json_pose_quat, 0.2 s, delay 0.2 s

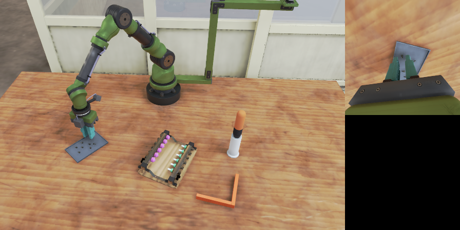R 320 -285 36, 0 0 -100, 28 96 0, 19. Camera 1109 109 884, -74 -4 -68, -6 100 0
{"arm": {"position": [0.320, -0.285, 0.036], "rotation": [0.000, 0.140, 0.990, -0.001], "gripper": 0.019}}

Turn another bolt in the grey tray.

{"arm": {"position": [0.320, -0.285, 0.032], "rotation": [0.000, 0.144, 0.990, -0.001], "gripper": 0.012}}
